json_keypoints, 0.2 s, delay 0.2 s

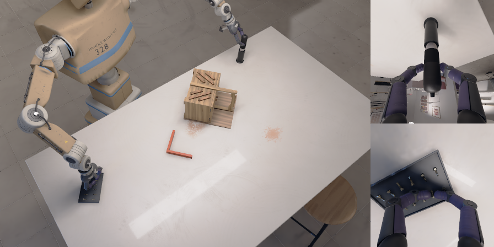R 340 -515 760, 0 6 -100, -7 100 6, 6, tips 0 -11 128, 0 11 130. L 573 565 915, 57 18 -80, -30 95 0, 28, tips 0 22 145, 0 -23 146. Base. Camera 996 -780 2135, -28 47 -84, 85 52 0
{"right": {"points": [340.6, -522.6, 879.6, 341.4, -527.7, 759.0, 339.6, -502.0, 760.7], "thumb": [0.0, -11.1, 128.0], "index": [0.0, 11.3, 129.8]}, "left": {"points": [504.1, 543.3, 1011.1, 565.6, 588.1, 915.3, 580.3, 542.2, 915.3], "thumb": [0.0, 22.0, 145.3], "index": [0.0, -22.8, 146.3]}, "base": [0.0, 0.0, 0.000]}

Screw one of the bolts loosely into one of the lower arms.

{"right": {"points": [340.2, -522.1, 876.4, 340.6, -524.0, 756.0, 339.1, -504.1, 757.3], "thumb": [0.0, -7.1, 130.2], "index": [0.0, 6.0, 130.9]}, "left": {"points": [504.3, 542.8, 1011.6, 567.9, 580.9, 915.8, 578.1, 548.9, 915.8], "thumb": [0.0, -5.8, 131.9], "index": [0.0, 18.2, 124.3]}, "base": [0.0, -0.1, 0.000]}
